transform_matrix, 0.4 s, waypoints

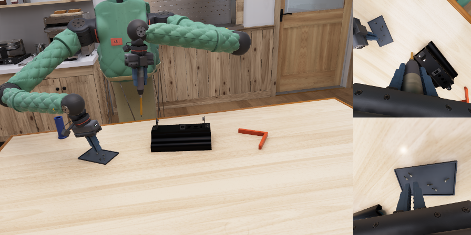R 787 -135 54, 1 27 -96, -50 -83 -24, 7. L 699 74 291, 4 -9 -100, -42 90 -10, 31. Base. Camera 1909 113 635, -92 8 -39, 12 99 -8
right matrix: 0.864 -0.503 0.011 0.787 -0.487 -0.832 0.266 -0.135 -0.125 -0.235 -0.964 0.054; gripper: 0.007
left matrix: -0.907 -0.420 0.036 0.699 -0.421 0.902 -0.090 0.074 0.005 -0.097 -0.995 0.291; gripper: 0.031
base: 0.000 0.000 0.000

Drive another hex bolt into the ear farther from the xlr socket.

right matrix: 0.978 -0.136 0.159 0.799 -0.156 -0.980 0.124 -0.121 0.139 -0.146 -0.980 0.053; gripper: 0.008
left matrix: -0.907 -0.422 -0.007 0.691 -0.422 0.907 -0.003 0.113 0.007 0.000 -1.000 0.269; gripper: 0.021
base: 0.000 -0.001 0.000
